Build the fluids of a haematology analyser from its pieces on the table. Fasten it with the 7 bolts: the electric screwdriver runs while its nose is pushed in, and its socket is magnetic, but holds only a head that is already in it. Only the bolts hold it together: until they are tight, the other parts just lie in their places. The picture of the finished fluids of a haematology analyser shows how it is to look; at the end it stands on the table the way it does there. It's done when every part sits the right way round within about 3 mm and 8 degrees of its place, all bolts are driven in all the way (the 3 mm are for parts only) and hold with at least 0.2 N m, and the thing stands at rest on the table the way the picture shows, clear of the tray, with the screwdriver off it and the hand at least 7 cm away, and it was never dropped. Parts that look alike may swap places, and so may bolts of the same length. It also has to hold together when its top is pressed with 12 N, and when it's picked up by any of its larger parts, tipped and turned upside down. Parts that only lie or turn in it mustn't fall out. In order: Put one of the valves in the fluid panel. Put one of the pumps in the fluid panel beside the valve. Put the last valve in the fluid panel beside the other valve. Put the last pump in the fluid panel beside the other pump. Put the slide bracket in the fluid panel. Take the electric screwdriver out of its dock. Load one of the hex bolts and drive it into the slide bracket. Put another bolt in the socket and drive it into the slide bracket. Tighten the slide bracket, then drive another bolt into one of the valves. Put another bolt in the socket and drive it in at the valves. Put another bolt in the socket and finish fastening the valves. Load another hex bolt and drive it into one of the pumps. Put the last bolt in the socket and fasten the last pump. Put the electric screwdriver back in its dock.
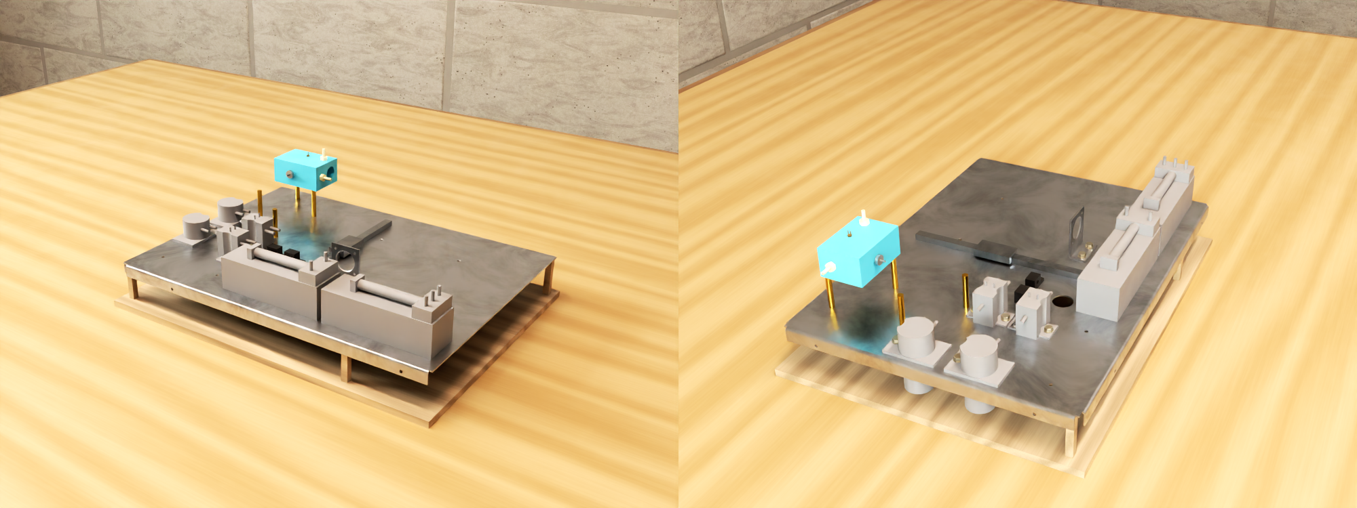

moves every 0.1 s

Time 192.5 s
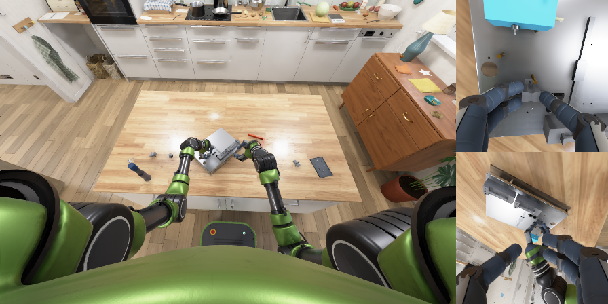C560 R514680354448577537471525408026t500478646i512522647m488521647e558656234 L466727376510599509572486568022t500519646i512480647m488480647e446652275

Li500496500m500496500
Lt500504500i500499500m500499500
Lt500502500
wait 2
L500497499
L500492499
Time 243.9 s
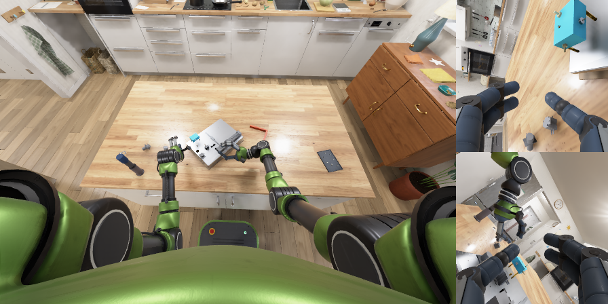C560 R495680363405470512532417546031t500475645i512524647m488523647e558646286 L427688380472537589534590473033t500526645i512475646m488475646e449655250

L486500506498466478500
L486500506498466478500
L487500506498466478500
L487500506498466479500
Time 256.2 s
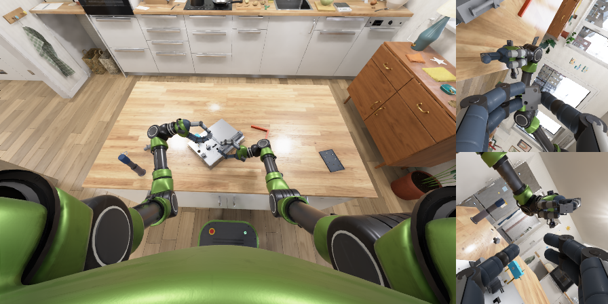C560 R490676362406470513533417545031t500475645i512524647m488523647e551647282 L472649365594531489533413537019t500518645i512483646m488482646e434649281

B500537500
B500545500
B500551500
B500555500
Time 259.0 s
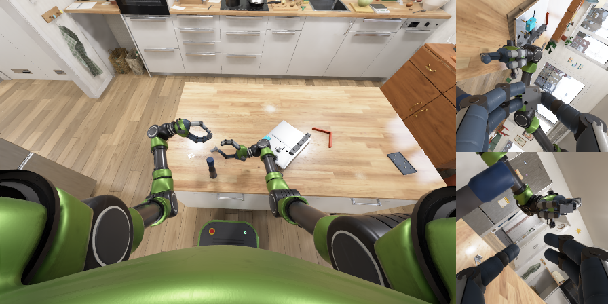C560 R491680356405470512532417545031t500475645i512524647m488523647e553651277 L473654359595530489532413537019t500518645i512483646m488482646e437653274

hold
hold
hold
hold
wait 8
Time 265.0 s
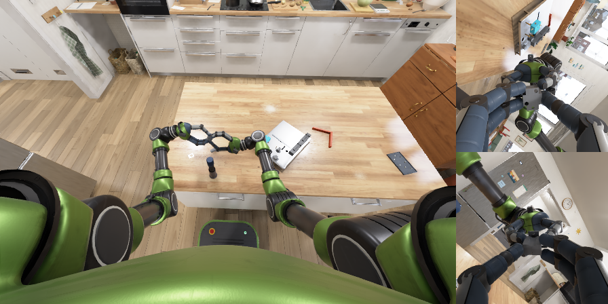C560 R481663358405471513532418547020t500480646i512518647m488518647e550652274 L473660359595530489532413537019t500519645i512484646m488483645e436653275

Rt500507498m500496499
hold
hold
Ri500497499
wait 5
Lt500495499
hold
hold
hold
hold
Lm500503500
hold
hold
hold
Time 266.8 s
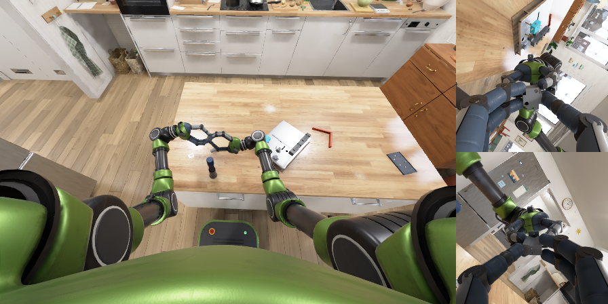C560 R481663358405471513532418547020t500481646i512518647m488518647e550652274 L473660359595530489532413537019t500519645i512484646m488483646e436653275

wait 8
Lm500502499
hold
Lt500497499i500500501m500501500
Lt500501500i500501500m500500501
Lt500502500i500498500m500499500
Lt500503500i500497499m500497500
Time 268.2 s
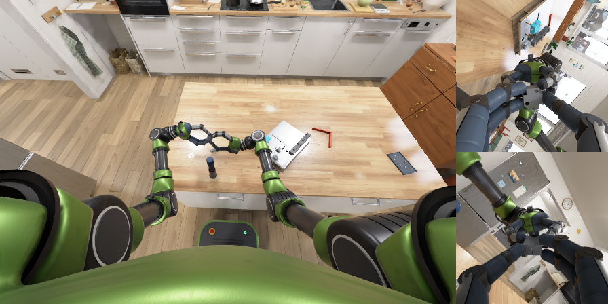C560 R481663358405471513532418547020t500481646i512518647m488518647e550652274 L473660359595530489532413537021t500521645i512483646m488483645e436653275

Lt500503500i500495500m500495500
hold
Lm500495501
Lm500495501
L499498499m500494502
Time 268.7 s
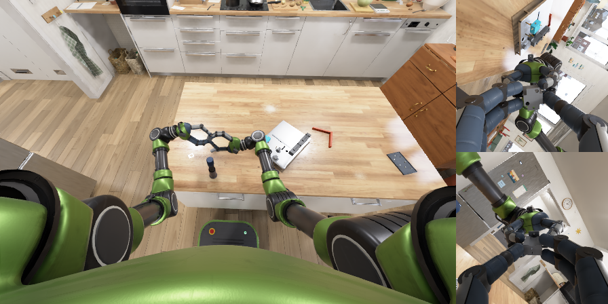C560 R481663358405471513532418547020t500481646i512518647m488518647e550652274 L473660359595530489532413537026t500524645i512479646m488481645e436653275

L496497500
L492496500m500495502
L487495501
R506501499501499498500 L484494501i500499500m500500499
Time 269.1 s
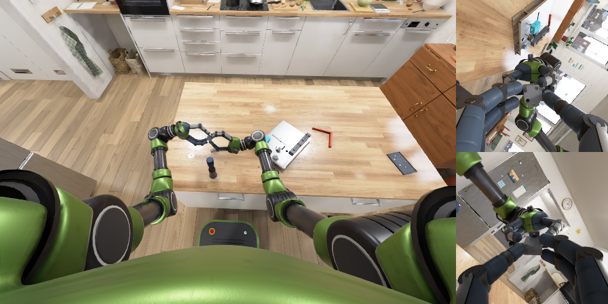C560 R480662358405470513532418547020t500481646i512518647m488518647e550652274 L471659359595530489532413537029t500524645i512479646m488476647e436653276

R515503500504497493500 L482494501i500498501m500501500
R527505501508494488500 L481492501t500501500
R537507502512491482500 L481488501
R547509502515488478500 L486482501i500499500
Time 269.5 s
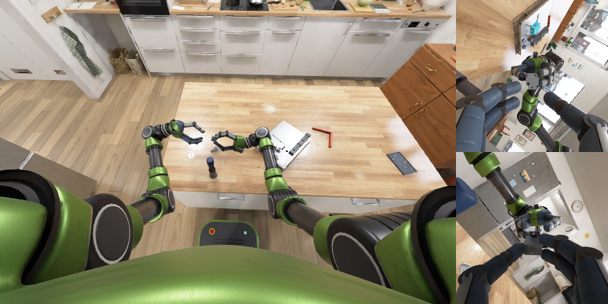C560 R486664358403479507522413543020t500481646i512518647m488518647e552651276 L465657360595530489532413537030t500524645i512478647m488477647e433652278

R556510503518486474500 L493475500
R560511503521487471500 L499472499
R561510502524490471500 L503473498m500499500
R560509501526492471500 L504476498
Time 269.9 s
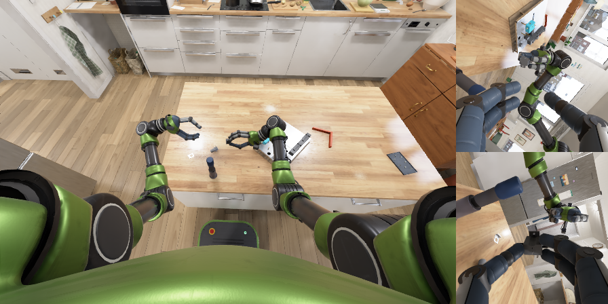C560 R507669359401514491484403520019t500481646i512518647m488518647e556649281 L462648360595530489532413537031t500525645i512477647m488477647e432651278

R559509501526491471500 L503478498
R558509501524489470500 L502482498
R559509502521486468500
R560510502516484467500 L501495499
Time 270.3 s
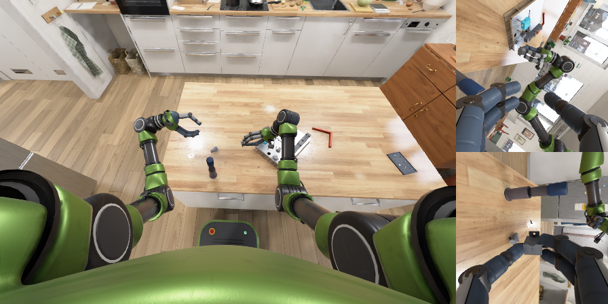C560 R530671363414550489451413489019t500481646i512518647m488518647e561647284 L465639364595530489532413537031t500525645i512477647m488476647e434649282

R562510503511482467500
R562511503510482468500
R562512502512483468500
R561514501516484468500
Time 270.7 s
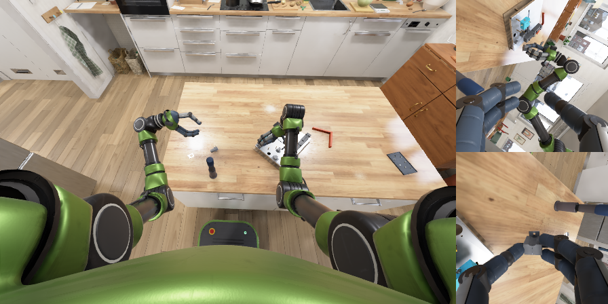C560 R549675364438576483430436469019t500481646i512518647m488518647e562646286 L465639364595530489532413537031t500525645i512477647m488476647e435649282

R561516500519484468500
R559518501520484468500
R557520501520484469500
R550522501519485471500
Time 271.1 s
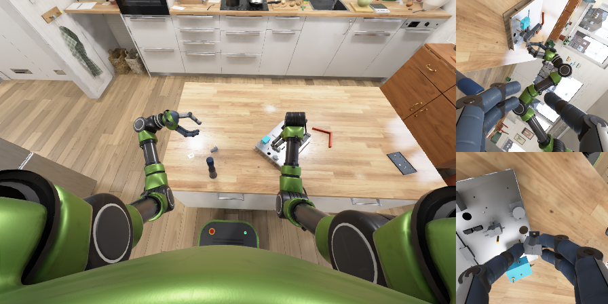C560 R573682365477597495421478442019t500481646i512518647m488518647e561650276 L465639364595530489532413537031t500525645i512477647m488476647e435649282

R543524500517487474500
R531525499514489479500
R519525499510492485500
R509523499507495491500
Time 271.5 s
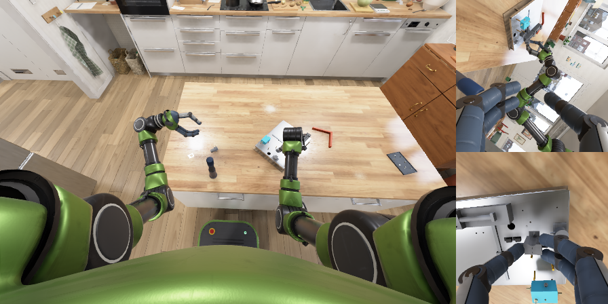C560 R586690366502599510428509431019t500481646i512518647m488518647e560653264 L465639364595530489532413537031t500525645i512477647m488476647e434649282

R503520499
R501518499
R500516499
R500513500
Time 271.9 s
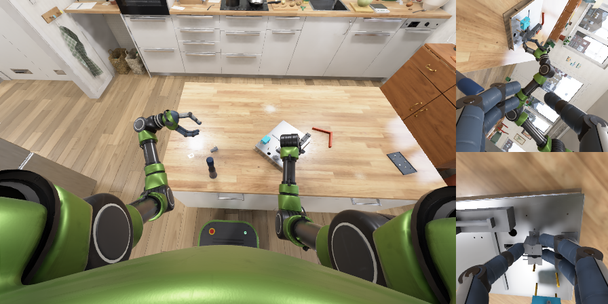C560 R587697366506599513430514430019t500481646i512518647m488518647e559654261 L465639364595530489532413537031t500525645i512477647m488476647e435649282

hold
hold
hold
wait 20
R500500499500500499500
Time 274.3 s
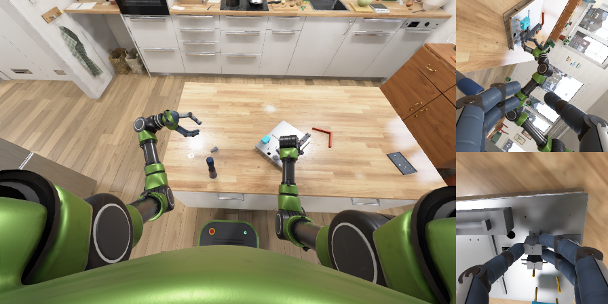C560 R587699366506599513430514430019t500481646i512518647m488518647e559654261 L465639364595530489532413537031t500525645i512477647m488476647e435649282

R501501499
R501501499500500498500
R500502499
R500502499
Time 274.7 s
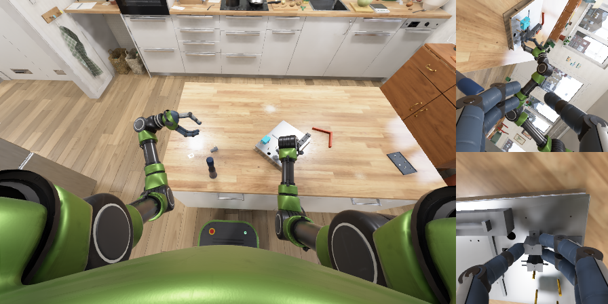C560 R587700366508599513430515430019t500481646i512518647m488518647e559654261 L465639364595530489532413537031t500525645i512477647m488476647e435649282

R500502499
R500501499
R500501499
R500501499
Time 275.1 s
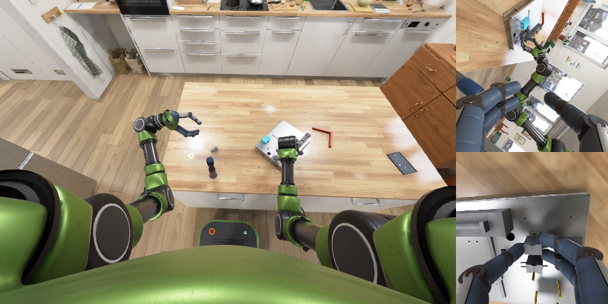C560 R587700366508599513430515430019t500481646i512518647m488518647e559654261 L465639364595530489532413537031t500525645i512477647m488476647e435649282

R500501499
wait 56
Rt500507498
hold
hold
hold
hold
hold
hold
hold
hold
hold
hold
hold
hold
hold
hold
hold
hold
hold
hold
hold
hold
hold
hold
hold
hold
hold
hold
hold
hold
hold
hold
hold
hold
hold
hold
hold
hold
hold
hold
hold
hold
hold
hold
hold
hold
hold
Rt500506498i500498499m500496499
R500499499t500502499i500499500m500498500
Rt500499500i500501500m500501500
Rt500498500i500502500m500502500
Rt500497500i500504500m500504500
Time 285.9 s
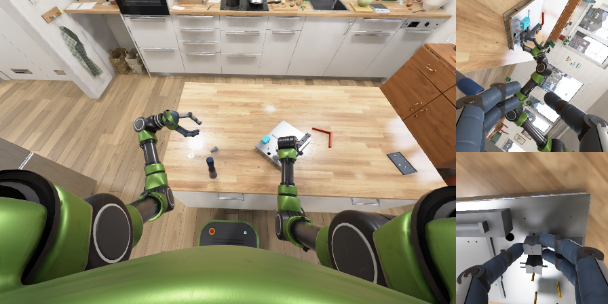C560 R587700366508599513430515430023t500479646i512519647m488520647e559654261 L465639364595530489532413537031t500525645i512477647m488476647e435649282

Rt500496500i500504500m500504500
hold
Rm500501500
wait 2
R500498499t500501500
R500495499 L501504500503502502500
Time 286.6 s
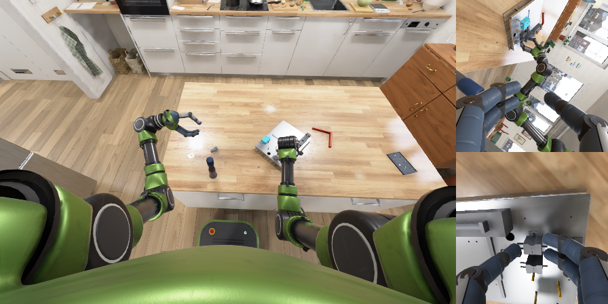C560 R587700366508599513430515430029t500477646i512522647m488523647e559654261 L465639364595530489532413537031t500525645i512477647m488476647e435649282

R500491498 L502510500508506505500
R500489498 L503518502513509509500
R500488498 L504523503517512513500
R499484499500500501500 L505529503521512516500
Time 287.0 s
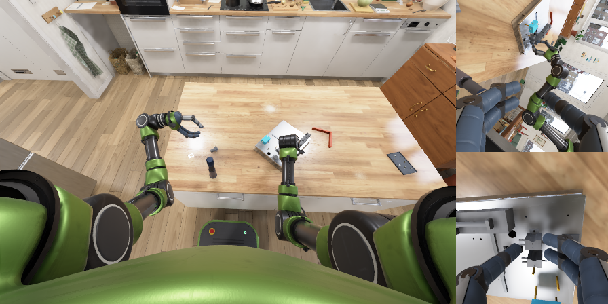C560 R586697366508599513430515430028t500477646i512522647m488523647e559654261 L466646365589543485545413519031t500525645i512477647m488476647e434647287

R498480499t500499500 L506534503524511519500
R493476499502500504500 L506539503527507521500
R488473498503500506500 L506540502529503523500
R480471499504499509500 L506539500531502523500
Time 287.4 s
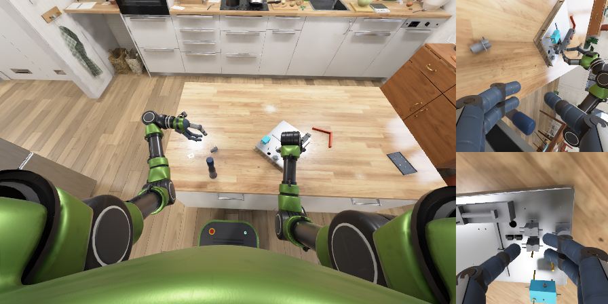C560 R584688366503599516430513430029t500476646i512522647m488523647e559654261 L468660366574567496566426488031t500525645i512477647m488476647e436646288

R473471500505499512500 L506536500531502524500
R467472501506499514500 L506534500530505525500
R464474501506500515500 L506533501529507525500
R463476502506500515500 L506532501527511525500
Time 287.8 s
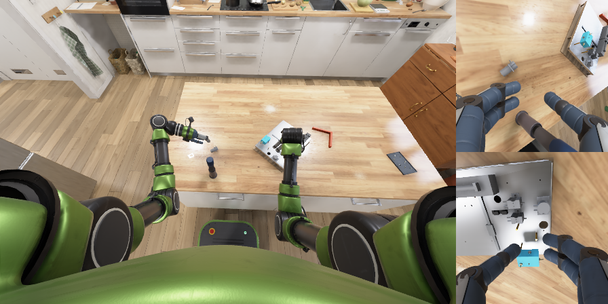C560 R572679367487597523429507430029t500476646i512522647m488523647e558654260 L469673368553582520582457462031t500525645i512477647m488476647e440650280

R462477503507499515500 L506531502526513525500
R462478503507499515500 L505530502524516526500
R463478503507499515500 L505531501522519526500
R466480502506500514500 L505532502519522526500
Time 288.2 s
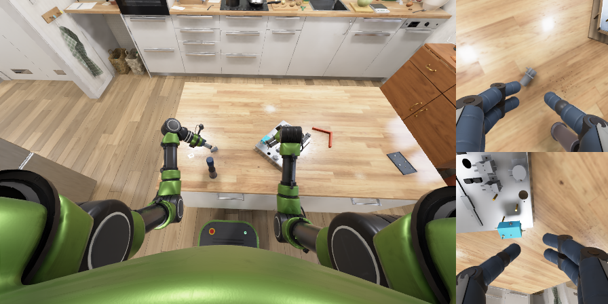C560 R559671368471591530429500430029t500476646i512522647m488523647e558654260 L471684369532588536579496439031t500525645i512477647m488476647e444652275

R470482502505500513500 L506534503516524525500
R474484502504500511500 L506535505512524524500
R478486502504499509500 L506535506508524521500
R481488501503499508500 L506532507502521517500
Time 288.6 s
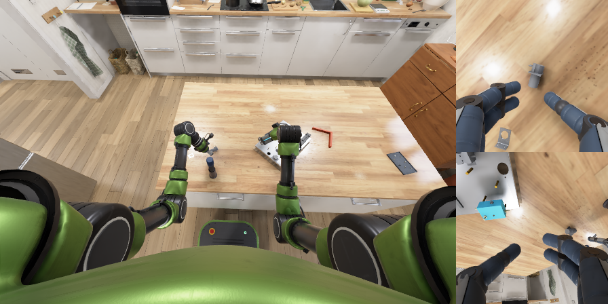C560 R549666369460585535429495430029t500476646i512522647m488523647e557654260 L472696371519589541556524420031t500525645i512477647m488476647e447652276

R484489500503499507500 L505527507496517512500
R485490500503500506500 L504522507495511508500
R487491500503500505500 L503520507
R490493499502500504500 L503520506
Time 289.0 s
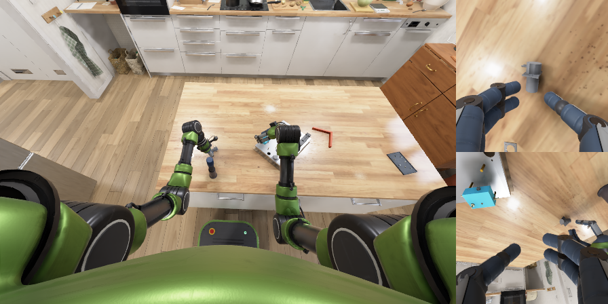C560 R545663370455581537430493429029t500476646i512522647m488523647e557655259 L474704373516592535543525413031t500525645i512477647m488476647e449649283

L503519506
L502514504
L501507502
R500499500
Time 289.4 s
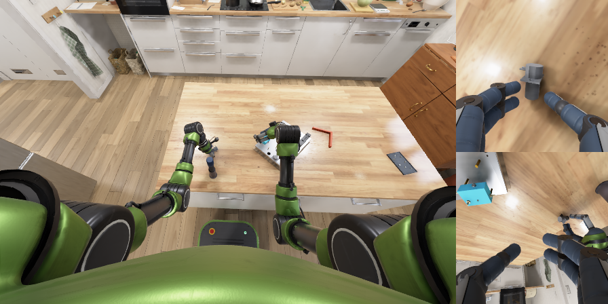C560 R543662370453580537430492429029t500476646i512522647m488523647e557655259 L474710375516593534543525413031t500525645i512477647m488476647e450648285

hold
hold
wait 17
L500500499
L501504500
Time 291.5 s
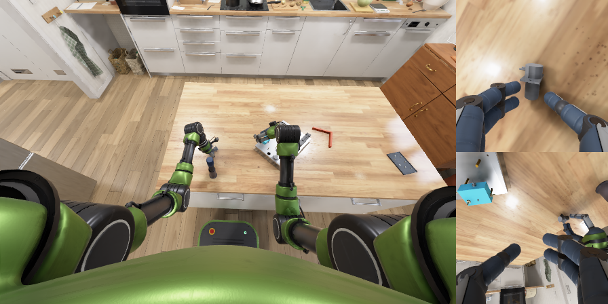C560 R543662370453580537430492429029t500476646i512522647m488523647e557655259 L474710375516593534543525413031t500525645i512477647m488476647e450648285

L501508502500500499500
L502509503
L501508503
L501505501
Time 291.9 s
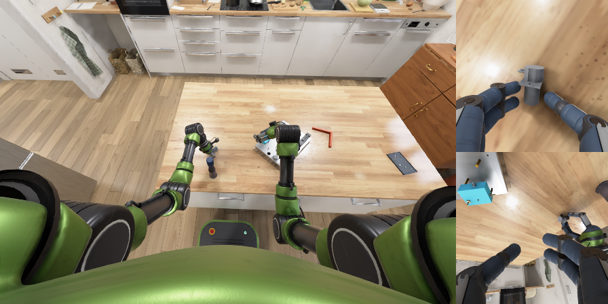C560 R543662370453580537430492429029t500476646i512522647m488523647e557655259 L475713376517592534543524413031t500525645i512477647m488476647e450647287

L501503500
hold
L500501500t500496500i500504500m500505500
Lt500492500i500507500m500508500
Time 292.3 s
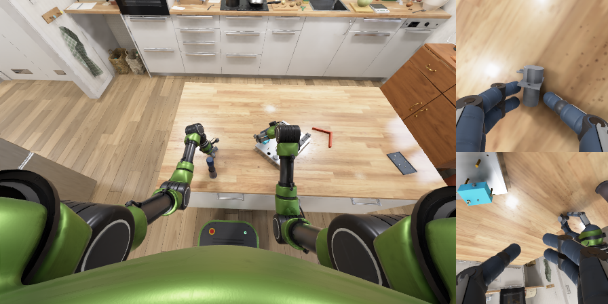C560 R543662370453580538430492429029t500476646i512522647m488523647e557655259 L475713377517593534543524413028t500523645i512478647m488478647e450647287

Lt500497499i500503499m500503499
Lt500494498i500505498m500506498
Lt500492498i500507498m500507498
hold
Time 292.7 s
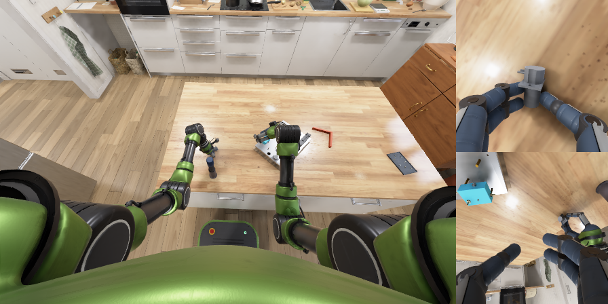C560 R543662370453580537430492429029t500476646i512522647m488523647e557654259 L475714377517592534543524413018t500518644i512483645m488483646e450647287

L500498499
L500495499t500494498i500506499m500506498
L500492499
L500487499t500493498m500507498
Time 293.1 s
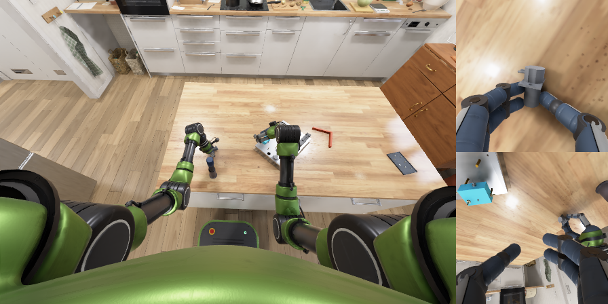C560 R543662370453580537430492429029t500476646i512522647m488523647e557655259 L475712377517592534543525413017t500517645i512483646m488483646e450647287

L500484499i500506498
L500484499m500506498
L500486499
L500491499
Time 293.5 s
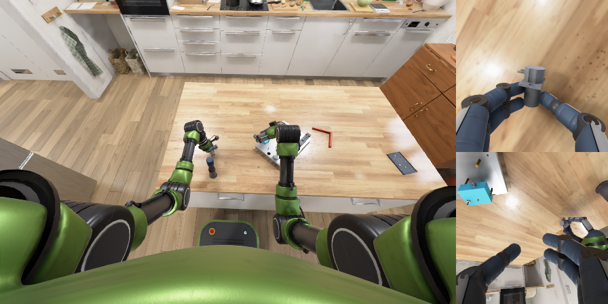C560 R543662370453580537430492429029t500476646i512522647m488523647e557655259 L475707377516592534543525413017t500517645i512483646m488483646e450647287

L500495499
hold
hold
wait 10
Lt500493497
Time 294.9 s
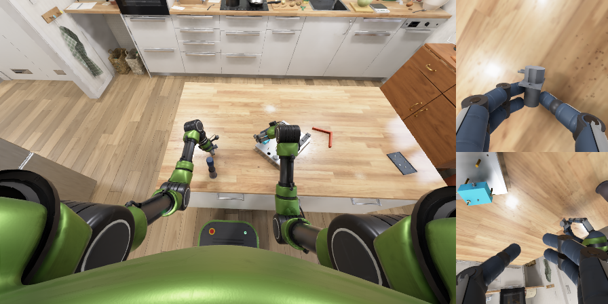C560 R543662370453580537430492429029t500476646i512522647m488523647e557655259 L475707377517592534543525413017t500517645i512483646m488483646e450647286

hold
hold
Li500507498
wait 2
R499500499 L502498499
